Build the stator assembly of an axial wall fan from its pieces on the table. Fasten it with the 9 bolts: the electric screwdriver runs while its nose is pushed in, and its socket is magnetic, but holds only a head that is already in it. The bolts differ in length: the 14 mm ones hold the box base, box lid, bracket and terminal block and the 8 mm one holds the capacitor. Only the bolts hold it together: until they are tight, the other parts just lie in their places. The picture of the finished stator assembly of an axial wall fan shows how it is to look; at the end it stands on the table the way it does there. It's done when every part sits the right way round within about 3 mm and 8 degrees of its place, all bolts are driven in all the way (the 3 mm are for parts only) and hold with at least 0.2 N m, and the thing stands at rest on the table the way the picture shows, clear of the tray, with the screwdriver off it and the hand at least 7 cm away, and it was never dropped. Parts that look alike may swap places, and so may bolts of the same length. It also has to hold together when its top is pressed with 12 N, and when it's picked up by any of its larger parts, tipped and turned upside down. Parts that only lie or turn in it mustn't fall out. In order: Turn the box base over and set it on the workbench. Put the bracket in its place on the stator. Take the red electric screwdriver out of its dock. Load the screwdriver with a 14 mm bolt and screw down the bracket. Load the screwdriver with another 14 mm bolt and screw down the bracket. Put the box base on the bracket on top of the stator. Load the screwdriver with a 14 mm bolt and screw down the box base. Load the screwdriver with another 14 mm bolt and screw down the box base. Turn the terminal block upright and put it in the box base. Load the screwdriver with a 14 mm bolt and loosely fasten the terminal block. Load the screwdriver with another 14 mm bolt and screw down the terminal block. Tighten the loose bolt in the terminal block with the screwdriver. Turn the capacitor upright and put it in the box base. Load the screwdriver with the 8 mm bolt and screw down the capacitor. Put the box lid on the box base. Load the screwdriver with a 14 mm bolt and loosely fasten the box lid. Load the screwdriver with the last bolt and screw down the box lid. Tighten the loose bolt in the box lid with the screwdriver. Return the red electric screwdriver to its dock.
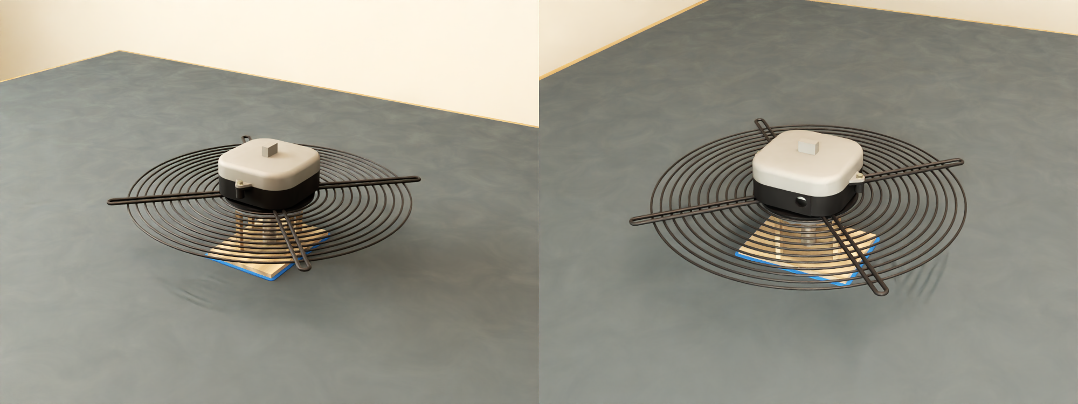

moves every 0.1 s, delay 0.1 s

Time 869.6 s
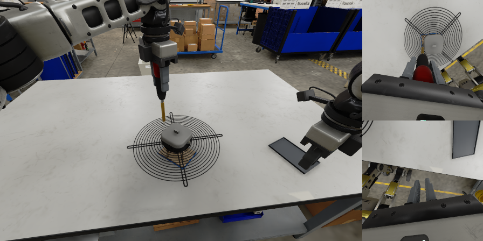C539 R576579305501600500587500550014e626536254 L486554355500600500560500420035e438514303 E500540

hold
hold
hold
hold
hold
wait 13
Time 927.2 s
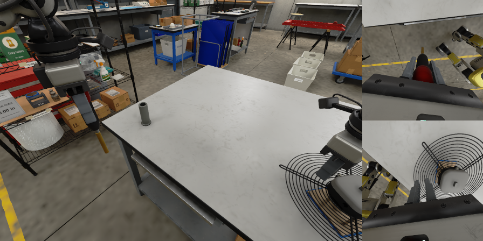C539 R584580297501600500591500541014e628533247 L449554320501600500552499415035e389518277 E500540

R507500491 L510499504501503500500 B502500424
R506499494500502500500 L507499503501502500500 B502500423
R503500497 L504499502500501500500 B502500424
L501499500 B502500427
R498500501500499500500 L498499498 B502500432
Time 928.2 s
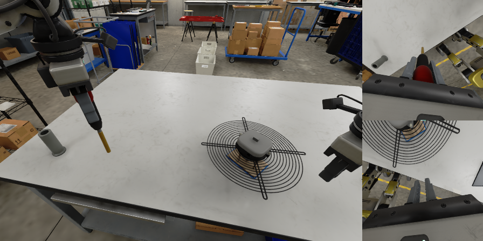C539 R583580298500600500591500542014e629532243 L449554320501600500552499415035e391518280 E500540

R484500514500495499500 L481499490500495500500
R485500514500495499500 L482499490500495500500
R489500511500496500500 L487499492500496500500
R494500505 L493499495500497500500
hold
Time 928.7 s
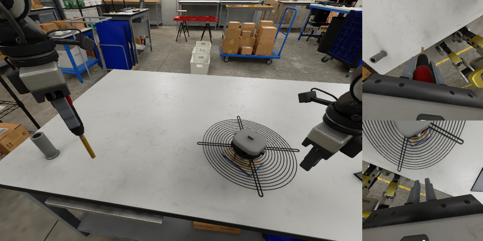C539 R576580304501600500587499549014e626536253 L441554315501600500559500419035e385519274 E500540

hold
R500500501
hold
R499500500500499500500 L499499499
hold
R500500500500500500500 L500499500
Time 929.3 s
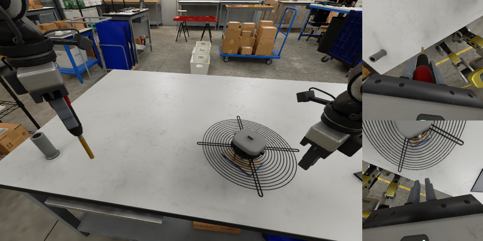C539 R576580305501600500587499550014e626536254 L440553315501600500560499420035e385520273 E500540

hold
hold
hold
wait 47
L496499501500498500500
L489499503500495500500
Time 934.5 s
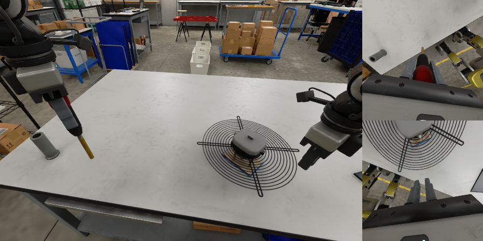C539 R576580305501600500587499550014e626536254 L440553315501600500560499420035e385520273 E500540

L476497509500491500500
L463495515500487500500
L456495519500484500500
L455496521500482501500
L454497522500482501500
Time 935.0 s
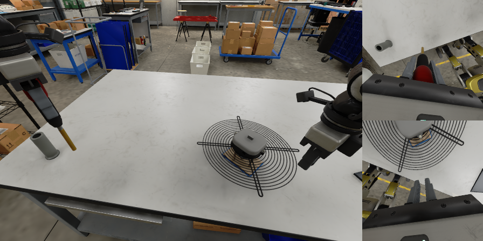C539 R576580305501600500587499550014e626536254 L423552322501600500576499435035e381521269 E500540

L452497522501482501500
L452497522501483501500
L454498521500484501500
L455500520500487500500
L454501520501491500500
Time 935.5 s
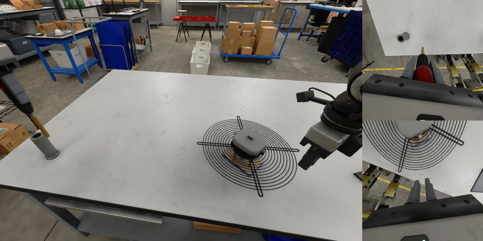C539 R576580305501600500587499550014e626536254 L398551334501600500593499462035e381521268 E500540

L455504520501495501500e507494510
L458506520
L468505516
L480504511
L491502506
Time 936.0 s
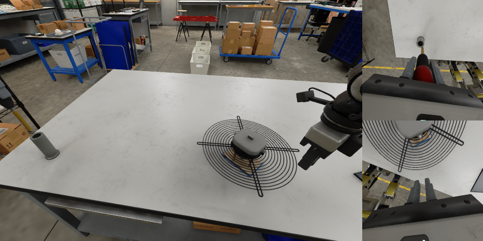C539 R576580305501600500587499550014e626536254 L377554343501600500595499469035e385519274 E500540

L498500502
hold
hold
hold
hold
L500499500
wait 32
L500504501
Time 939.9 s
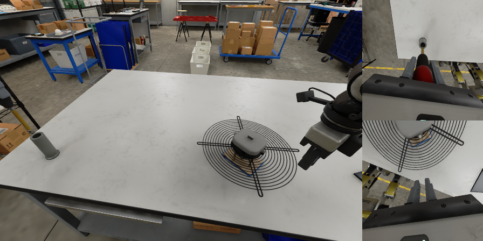C539 R576580305501600500587499550014e626536254 L375555344500600501595500468035e386519275 E500540

L501514503
L500524505
L499530504
L499533503
L500534502
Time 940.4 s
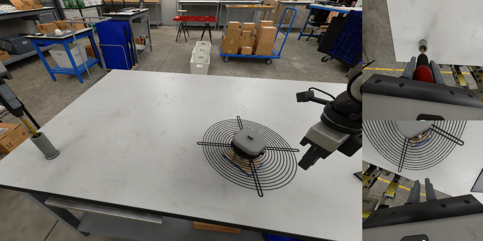C539 R576580305501600500587499550014e626536254 L375566346500600500595500468035e386523275 E500540

L501533501
L501531500
L500527499
L500523499
L500517500
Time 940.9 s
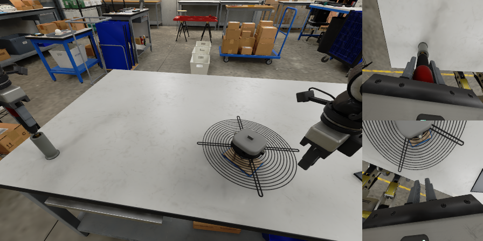C539 R576580305501600500587499550014e626536254 L375583346500600500595500468035e385530274 E500540

L500512499
L500509499
hold
hold
hold
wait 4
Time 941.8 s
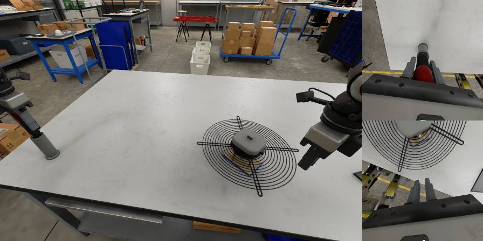C539 R576580305501600500587499550014e626536255 L375586346500600502595501468035e384532274 E500540

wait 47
L500508500
L500504500
L500501500
L500498500
L500496499
L501496498
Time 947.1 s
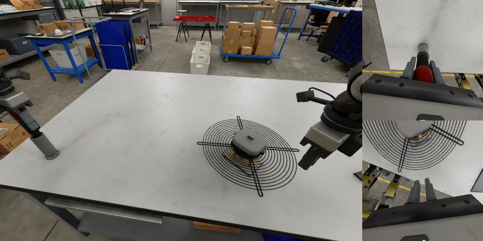C539 R576579305501600500587499550014e626536254 L375586346500600501595500468035e384531274 E500540

L502497497
hold
L500499499
hold
hold
hold
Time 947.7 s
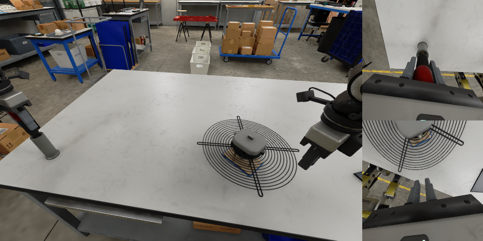C539 R576580305501600500587499550014e626536254 L376585345500600501595500468035e384531273 E500540

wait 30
L500500500
L500502499
L500504499
L500504499
L500503500
L500503500
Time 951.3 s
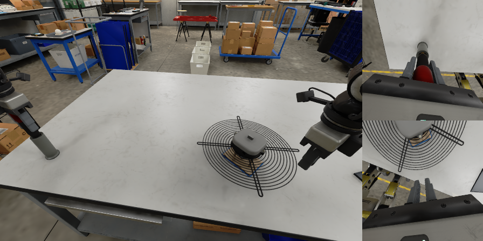C539 R576580305501600500587499550014e626536254 L376587345500600501595500468035e383532273 E500540

L500502500
L500501500
hold
L500500500
hold
hold
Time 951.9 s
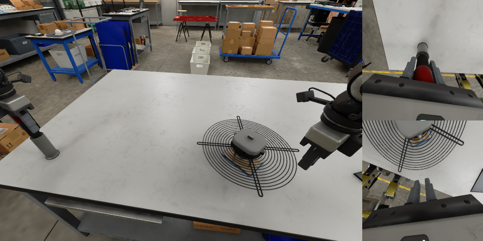C539 R576580305501600500587499550014e626536254 L375588345500600501595500468035e383532273 E500540

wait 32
L500500499500500500535
hold
L500500500
hold
hold
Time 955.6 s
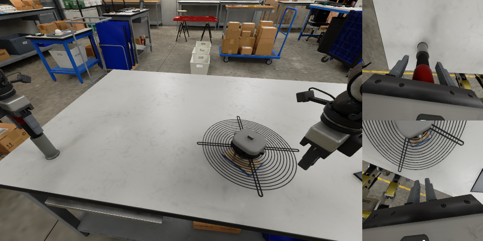C539 R576580305501600500587499550014e626536254 L375588345500600501595500468070e383532273 E500540

L500496500
L500491499
L500481499
L500471499
L500463500
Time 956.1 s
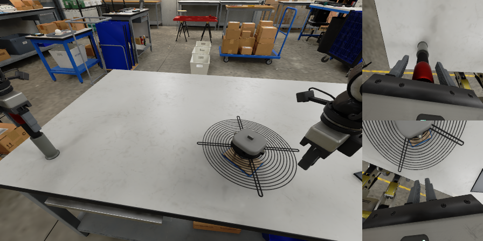C539 R576580305501600500587499550014e626536254 L375584345500600501595500468070e383531273 E500540

L500460500
L500461500
L501464500
L500473500
L500483500
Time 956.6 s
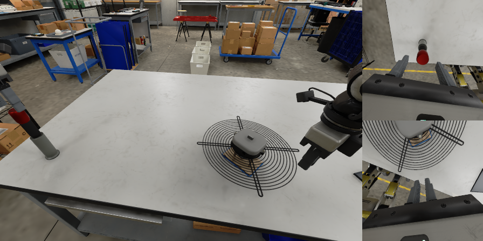C539 R576580305501600500587499550014e626536255 L375564345500600501595500468070e385524274 E500540

L499492500
hold
hold
L500500500
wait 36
R501499499500500500507
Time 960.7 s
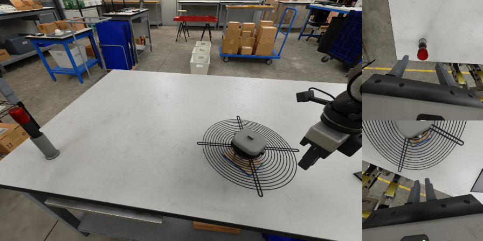C539 R576580305501600500587499550014e626536254 L375559345500600501595500468070e386522275 E500540

R502496496
R504492492500500500521
R508486485
R511482481500500500521
R511480479
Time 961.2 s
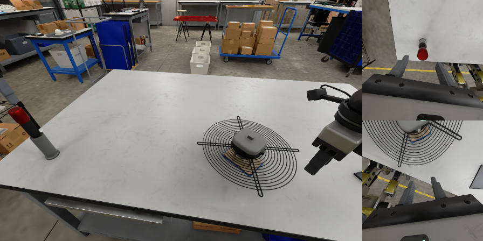C539 R579575300501600500587499550056e627535251 L375559345500600501595500468070e386522275 E500540

R510482481500500500507
R507488487
R504494492
hold
hold
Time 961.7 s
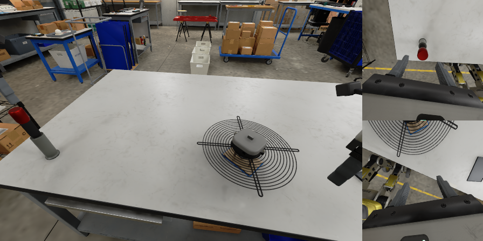C539 R582568293501600500587499550070e629530241 L375559345500600501595500468070e386522275 E500540

hold
R500500500
hold
hold
hold
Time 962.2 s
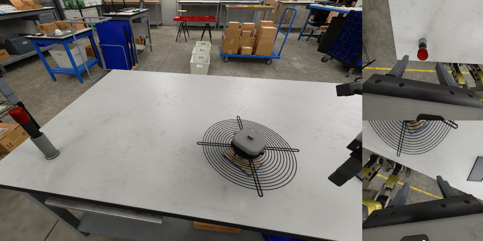C539 R582568293501600500587499550070e629530241 L375559345500600501595500468070e386522275 E500540

hold
hold
hold
hold
hold
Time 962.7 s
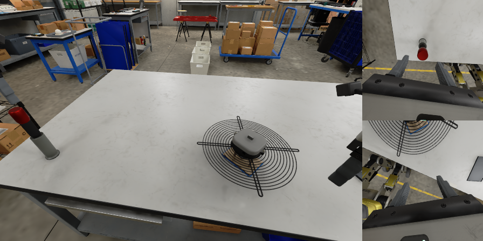C539 R582568293501600500587499550070e629530241 L375559345500600501595500468070e386522275 E500540

done
